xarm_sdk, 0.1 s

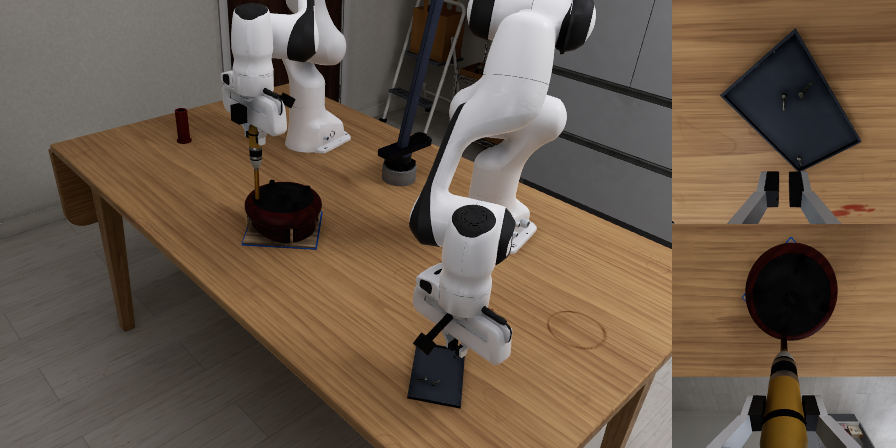R 496 -12 269, 2 0 -100, 0 100 0, 30. L 494 615 69, -5 0 -100, -2 -100 0, 8. Camera 1236 1090 859, -57 -63 -53, -75 66 3
right.set_servo_cartesian([495.9, -11.6, 269.2, -180.0, 1.0, 180.0])
right.set_gripper_position(314)
left.set_servo_cartesian([493.8, 614.7, 69.2, -179.9, 2.9, -1.3])
left.set_gripper_position(85)

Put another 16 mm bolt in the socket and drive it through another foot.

right.set_servo_cartesian([495.9, -11.7, 263.2, -180.1, 1.3, 179.9])
right.set_gripper_position(3)
left.set_servo_cartesian([499.1, 614.6, 65.2, -179.9, 2.9, -1.3])
left.set_gripper_position(96)
